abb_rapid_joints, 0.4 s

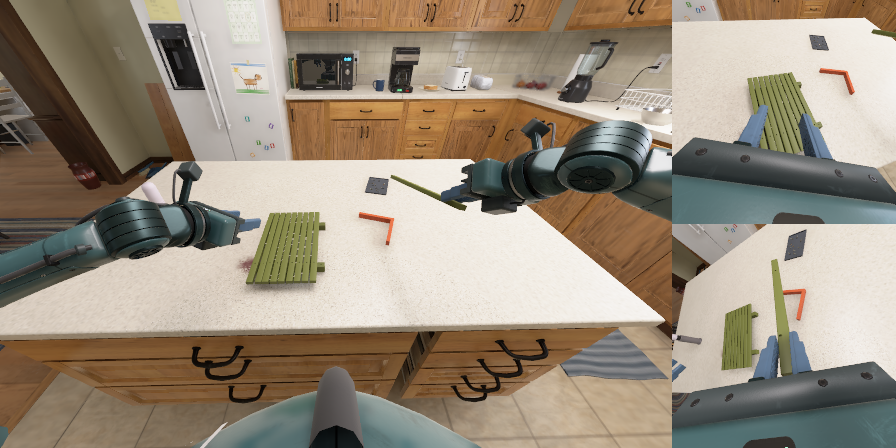R joints 84 71 -69 125 71 -62 -121, 497 -233 285, 69 29 -67, 10 -95 -30, 17. L joints 58 67 -59 132 40 -58 -135, 499 199 227, 80 -28 -54, -38 -92 -10, 45. Torso joints 345. Base. Head 0 39. Camera 115 0 524, 78 0 -63, 0 -100 0
T_ROB_R: MoveAbsJ [83.6,71.3,-69.4,124.8,71.2,-62.1,-121.4], vmax, fine, tool0;
T_ROB_R: g_MoveTo 16.5;
T_ROB_L: MoveAbsJ [58.0,66.6,-58.9,131.8,40.0,-57.6,-135.3], vmax, fine, tool0;
T_ROB_L: g_MoveTo 45.0;
Set_torso [344.9];
Set_base [0.0,0.0,0.0];
Set_head [0.1,38.9];

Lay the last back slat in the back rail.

T_ROB_R: MoveAbsJ [86.1,64.9,-66.0,110.6,95.9,-71.0,-123.8], vmax, fine, tool0;
T_ROB_R: g_MoveTo 8.7;
T_ROB_L: MoveAbsJ [45.9,65.1,-60.4,130.0,14.4,-36.7,-133.6], vmax, fine, tool0;
Set_base [0.0,-0.2,0.0];
Set_head [-0.1,38.9];
